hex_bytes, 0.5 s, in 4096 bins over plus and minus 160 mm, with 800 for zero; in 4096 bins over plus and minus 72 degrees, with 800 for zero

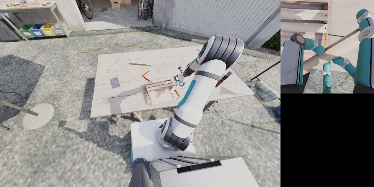R 385 743 591, -5 98 18, 79 15 -59, 24, tips 0 -22 132, 90 -29 145, 11 15 133, -11 15 133, -89 -29 145. Base. Head -8 58. Camera 1655, 0 85 53, 100 0 0

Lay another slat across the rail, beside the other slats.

5CF93E70085682DBBCF18800800800800800800800800800800800800800800800800800800800800
